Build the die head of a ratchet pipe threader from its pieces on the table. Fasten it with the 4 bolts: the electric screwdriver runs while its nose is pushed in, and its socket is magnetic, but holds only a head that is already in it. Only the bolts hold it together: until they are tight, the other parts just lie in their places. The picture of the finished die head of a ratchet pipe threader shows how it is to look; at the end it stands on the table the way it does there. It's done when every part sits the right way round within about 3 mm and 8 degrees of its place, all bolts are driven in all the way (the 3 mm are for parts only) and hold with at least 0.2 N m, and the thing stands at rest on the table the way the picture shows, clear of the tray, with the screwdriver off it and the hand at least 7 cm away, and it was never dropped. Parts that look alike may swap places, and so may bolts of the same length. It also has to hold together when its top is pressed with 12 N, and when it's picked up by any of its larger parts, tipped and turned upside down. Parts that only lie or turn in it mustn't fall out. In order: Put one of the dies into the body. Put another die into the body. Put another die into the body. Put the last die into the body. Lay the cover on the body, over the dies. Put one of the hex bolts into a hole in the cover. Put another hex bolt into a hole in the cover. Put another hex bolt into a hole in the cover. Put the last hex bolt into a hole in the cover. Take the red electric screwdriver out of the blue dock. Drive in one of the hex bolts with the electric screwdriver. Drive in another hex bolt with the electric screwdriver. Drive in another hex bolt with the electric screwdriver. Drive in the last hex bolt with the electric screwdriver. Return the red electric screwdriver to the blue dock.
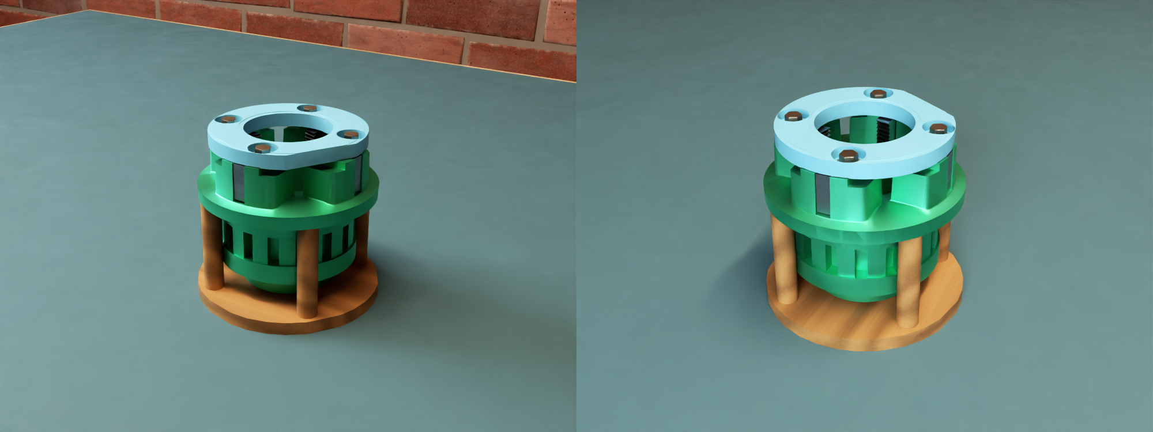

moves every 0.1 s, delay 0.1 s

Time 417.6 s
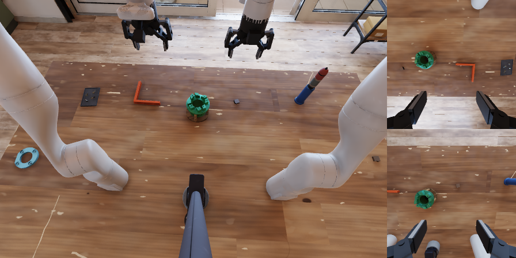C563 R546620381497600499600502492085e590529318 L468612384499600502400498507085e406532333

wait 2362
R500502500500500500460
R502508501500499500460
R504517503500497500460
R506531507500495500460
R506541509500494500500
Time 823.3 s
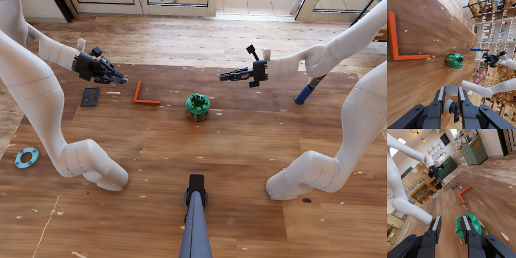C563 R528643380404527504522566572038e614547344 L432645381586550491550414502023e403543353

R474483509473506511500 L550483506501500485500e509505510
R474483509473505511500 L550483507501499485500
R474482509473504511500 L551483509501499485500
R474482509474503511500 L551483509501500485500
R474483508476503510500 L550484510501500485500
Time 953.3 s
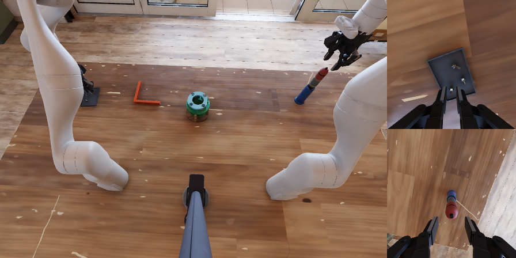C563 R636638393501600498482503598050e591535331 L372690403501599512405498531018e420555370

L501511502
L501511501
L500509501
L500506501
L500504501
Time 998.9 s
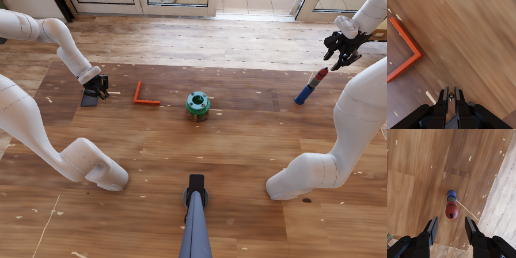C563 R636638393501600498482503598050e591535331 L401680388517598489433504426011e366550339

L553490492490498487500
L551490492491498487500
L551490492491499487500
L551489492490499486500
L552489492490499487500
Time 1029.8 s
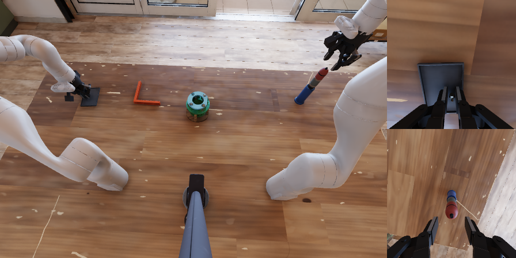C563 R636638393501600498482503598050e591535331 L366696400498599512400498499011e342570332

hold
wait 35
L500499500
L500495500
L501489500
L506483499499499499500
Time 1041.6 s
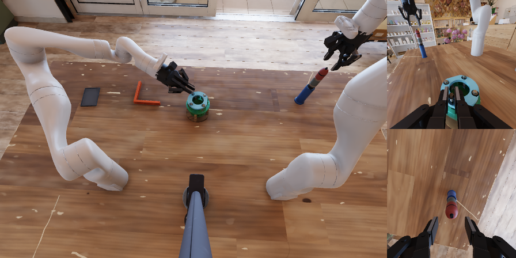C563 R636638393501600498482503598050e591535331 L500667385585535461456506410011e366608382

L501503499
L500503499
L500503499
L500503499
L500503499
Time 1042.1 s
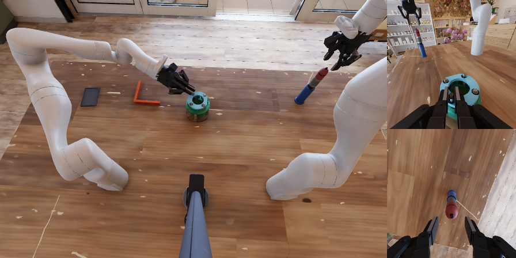C563 R636638393501600498482503598050e591535331 L500668385585535461456506410011e366609383

hold
hold
hold
L500503500500500501500
hold
hold
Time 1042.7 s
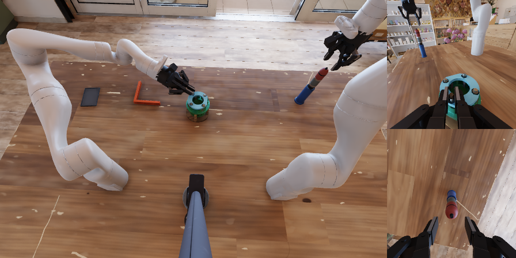C563 R636638393501600498482503598050e591535331 L500668385585535461456506410011e366609383

hold
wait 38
L499503500
hold
L499502501
L499500501
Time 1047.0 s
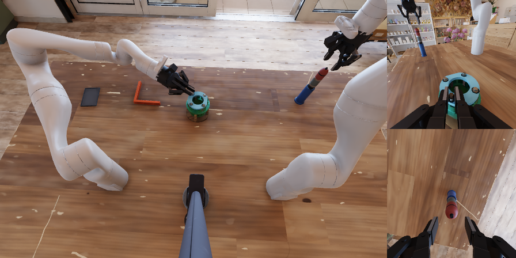C563 R636638393501600498482503598050e591535331 L500669385585535461456506410011e366609383

hold
hold
hold
hold
hold
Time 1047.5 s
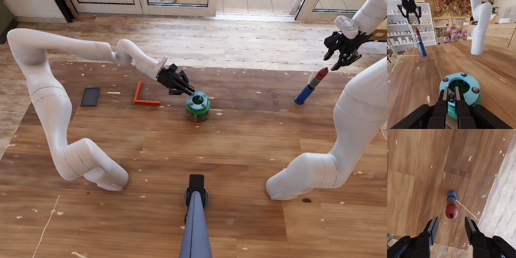C563 R636638393501600498482503598050e591535331 L500669385585536461456506410011e366609383

hold
hold
hold
hold
hold
hold
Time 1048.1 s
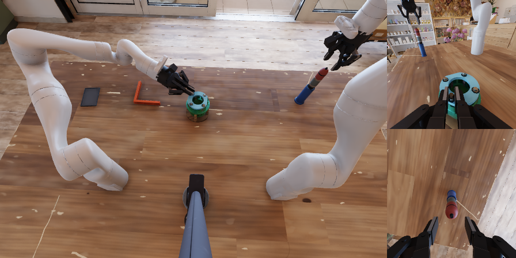C563 R636638393501600498482503598050e591535331 L500669385585536461456506410011e366609383

hold
hold
hold
hold
hold
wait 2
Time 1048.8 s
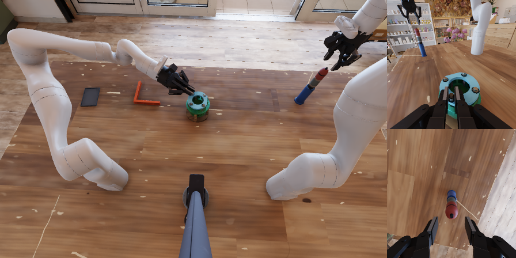C563 R636638393501600498482503598050e591535331 L500669385585535461456506410011e366609383

hold
hold
hold
hold
hold
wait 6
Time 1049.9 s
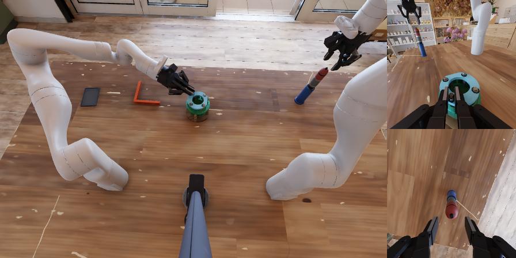C563 R636638393501600498482503598050e591535331 L500669385585536461456506410011e366609383

hold
hold
hold
hold
hold
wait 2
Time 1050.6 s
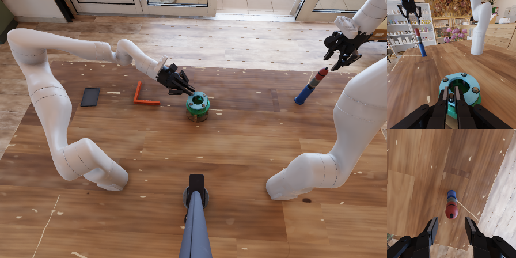C563 R636638393501600498482503598050e591535331 L500669385585536461456506410011e366609383

hold
hold
hold
hold
hold
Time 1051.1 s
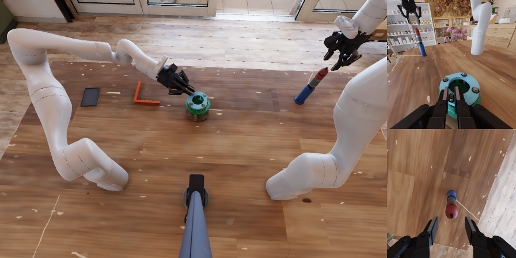C563 R636638393501600498482503598050e591535331 L500669385585536461456506410011e366609383

hold
hold
hold
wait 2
L499502500
L500503500
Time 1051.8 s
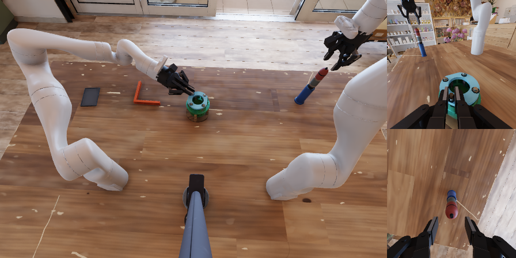C563 R636638393501600498482503598050e591535331 L500669385585536461456506410011e366609383

hold
L500501500500500500515
L500500500500500500506
hold
hold
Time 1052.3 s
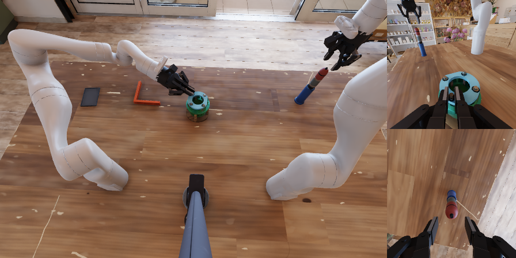C563 R636638393501600498482503598050e591535331 L500670385585535461456506410014e366610383

hold
hold
hold
hold
hold
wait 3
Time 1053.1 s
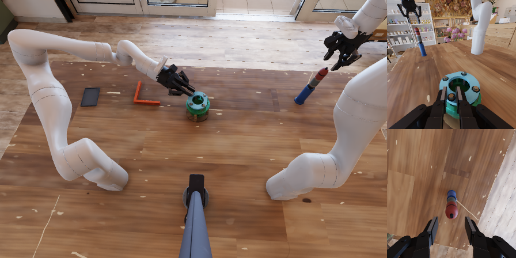C563 R636638393501600498482503598050e591535331 L500670385585536461456506410017e366610383

hold
hold
hold
hold
hold
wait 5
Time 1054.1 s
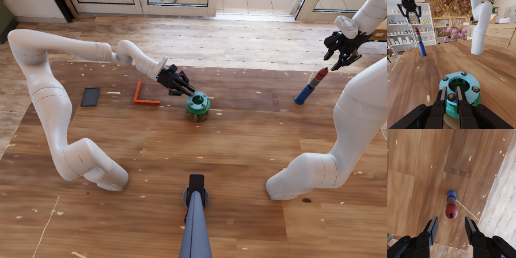C563 R636638393501600498482503598050e591535331 L500670385585536461456506410017e366610383

hold
hold
hold
hold
hold
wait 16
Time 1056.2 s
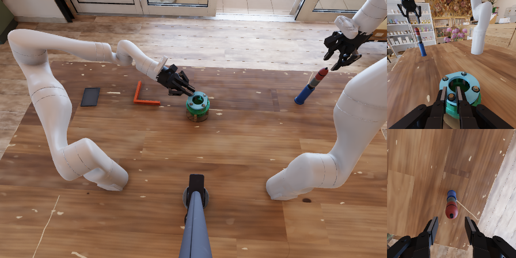C563 R636638393501600498482503598050e591535331 L500670385585536461456506410017e366610383

hold
hold
hold
hold
hold
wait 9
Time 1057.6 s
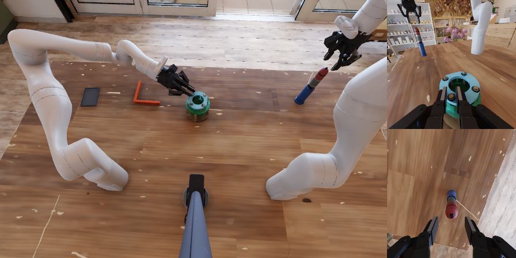C563 R636638393501600498482503598050e591535331 L500670385585536461456506410017e366610383

hold
hold
hold
hold
hold
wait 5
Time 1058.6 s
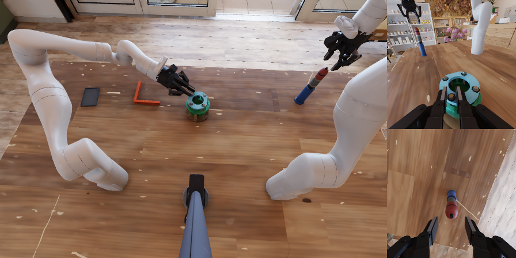C563 R636638393501600498482503598050e591535331 L500670385585536461456506410017e366610383

hold
hold
hold
hold
hold
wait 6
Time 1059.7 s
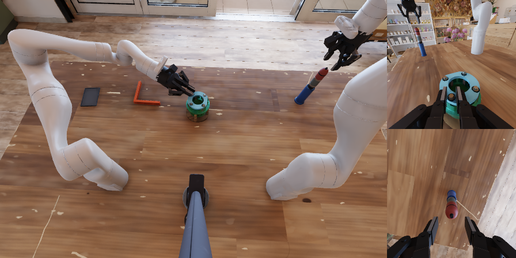C563 R636638393501600498482503598050e591535331 L500670385585536461456506410017e366610383

hold
hold
hold
hold
hold
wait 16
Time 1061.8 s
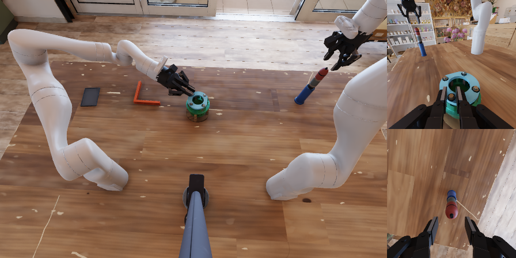C563 R636638393501600498482503598050e591535331 L500670385585536461456506410017e366610383

hold
hold
hold
hold
hold
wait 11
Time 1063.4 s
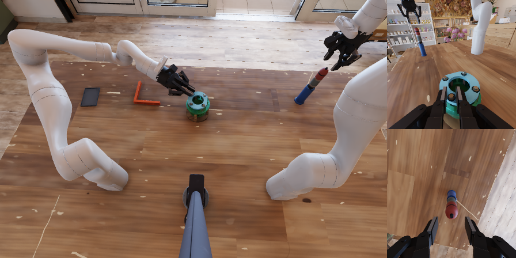C563 R636638393501600498482503598050e591535331 L500670385585536461456506410017e366610383

R500503500 L499498501
R500508500 L499495501
R500515501 L496490503
R500521501 L492487503
R501524500 L486485506
R501523500 L482484508
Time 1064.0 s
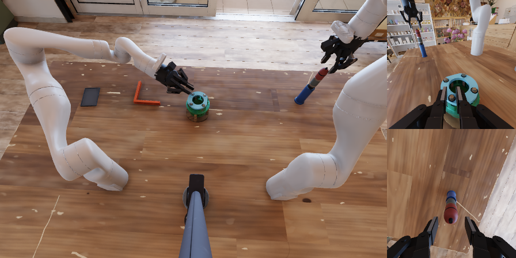C563 R636643393501600497482503598050e591536333 L498666386585536461456506410017e365607381

R501521500 L483486508
R500520500 L487491506
R500516499 L493496503
R500512499 L497499502
R500506499
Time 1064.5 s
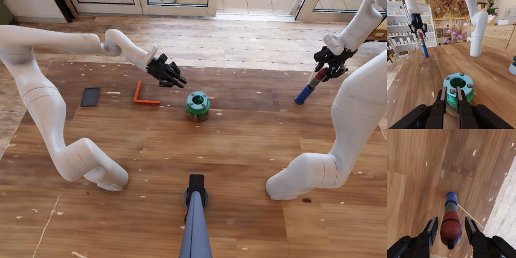C563 R637655393501600497482503598050e592538338 L490661389585536461457506410017e361603378

L500500500
hold
R500500501500500500460
R500500500500500500460
R500500500500500500460
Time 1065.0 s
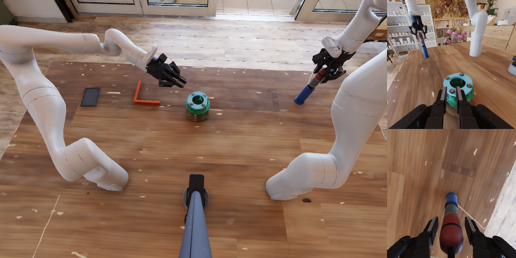C563 R637656393501600498482503598046e593538338 L490661389585536461456506410017e361603378

R500500500500500500464
hold
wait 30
R500499500
R500494500 L494498500
R500487500 L486496501
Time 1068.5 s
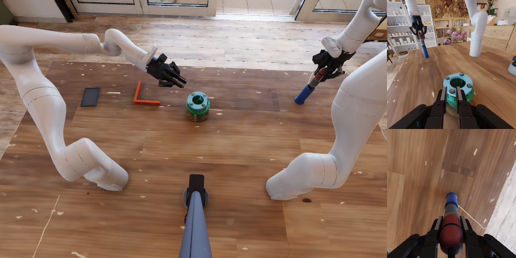C563 R637656393501600497482503598032e593538338 L490661389585536461456506410017e361603378

R500475501 L471493502
R499464501 L460490502
R499457501 L453488503
R500455501 L453488502
R500457500 L461491501
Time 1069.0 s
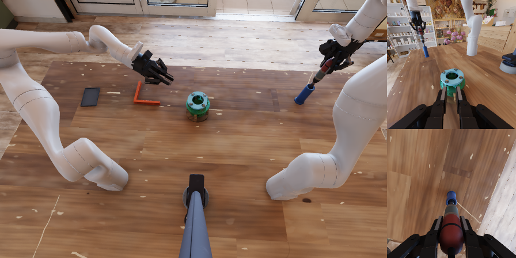C563 R636642393502600498482502598032e591535333 L474656390585536461457506410017e352600369

R500458500 L473494500
R492464500 L486497499
R482472499
R466484497
R455493495
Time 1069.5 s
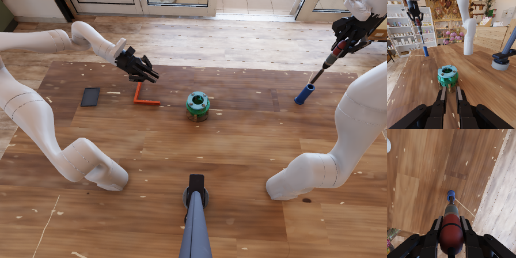C563 R633622393501600498482502598032e590532327 L461653391585536461457506410017e346598362

R448500494
R448501495 L500500500
R447501495
R445500494
R446500493
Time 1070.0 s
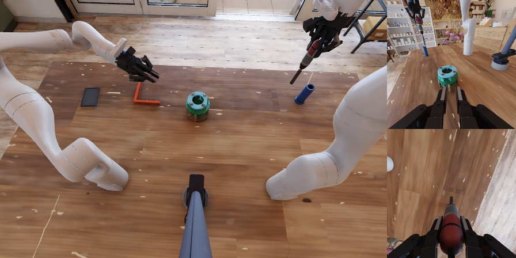C563 R607621391502600498482503598032e582528316 L462653391585535461456506410017e346598363

R447501493
R448501494
R448500494
R447500494
R446501494
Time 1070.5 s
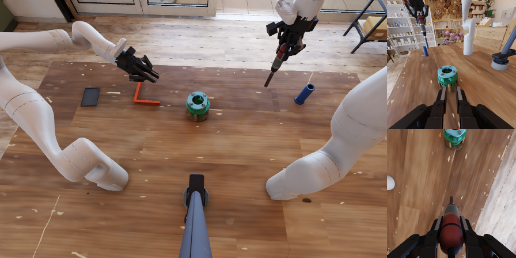C563 R578622388502600498482503598032e576527309 L462653391585535461456506410017e346598363

R445501495
R445500496
R446500496
R447500495e480504504
R448500494
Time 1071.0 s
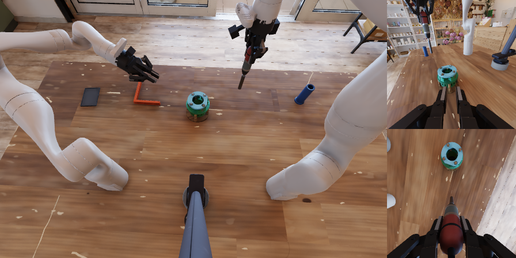C563 R549623385502600498482503598032e570528310 L462653391585536461456506410017e346598363

R448501494
R449502494
R452502496
R462505498
R473511498
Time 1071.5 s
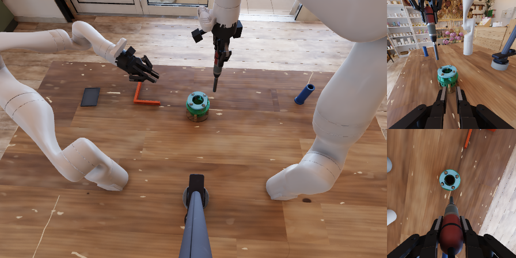C563 R522624383502600498482503598032e558531313 L462653391585536461456506410017e346598363

R487512499
R495509500
R500505500
hold
hold
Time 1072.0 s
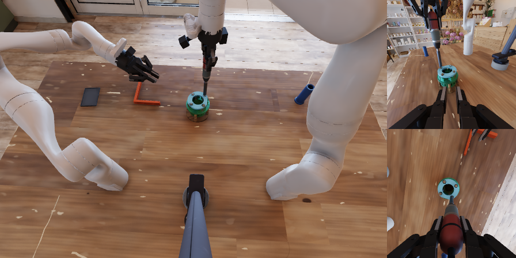C563 R515629382501600497482503598032e554533315 L462653391585536461456506410017e346598363

hold
hold
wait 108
R500500501
hold
R500501501
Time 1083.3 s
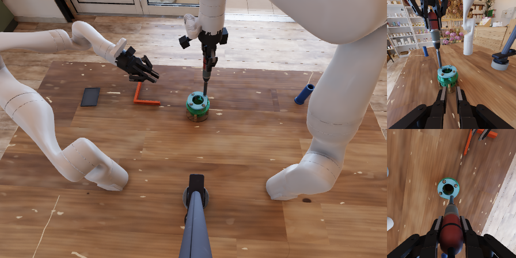C563 R515629383501600498482503598032e554533315 L462653391585536461456506410017e346598363

R500501501
R500503501
R500503500
R500504500
R500506500
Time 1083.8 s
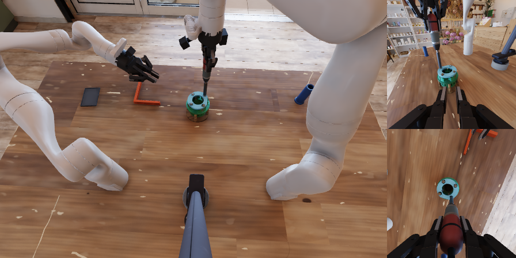C563 R515630383501600498482503598032e553534316 L462653391585536461456506410017e346598363

R500508500
R500508500
R499509499
R499510498
R498510498
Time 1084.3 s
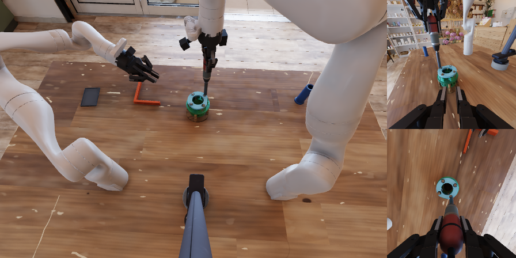C563 R515631383502600498482502598032e553534316 L462653391585536461456506410017e346598363

R498510498500500501500
hold
R502510499
hold
R499511499
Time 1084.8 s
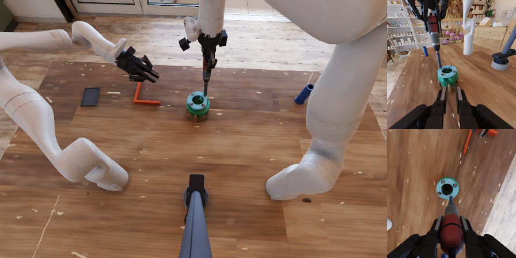C563 R514631383502600498482503598032e553534316 L462653391585536461456506410017e346598363

hold
hold
hold
hold
hold
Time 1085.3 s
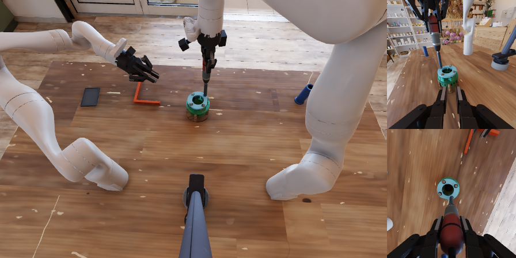C563 R514631383501600497482503598032e553534316 L462653391585536461456506410017e346598363

hold
R501512498
hold
hold
R503512501
